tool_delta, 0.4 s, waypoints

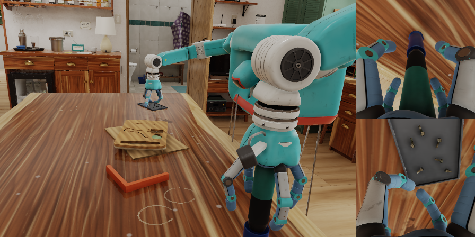R -113 370 1417, 1 100 3, 95 0 -30, 8, tips 0 -11 111, 96 0 108, 0 10 111, -93 0 111. L 140 248 375, 0 100 -1, -99 0 -14, 79, tips 0 46 123, 46 0 123, 0 -46 123, -46 0 123. Base. Camera 1166, 1 30 95, 100 -5 0

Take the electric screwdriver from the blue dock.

R500500500500500499499t500500500i501500500m500500500r497500497 L500500504500499500501t500499501i500500500m500500500r500500500 B500500500
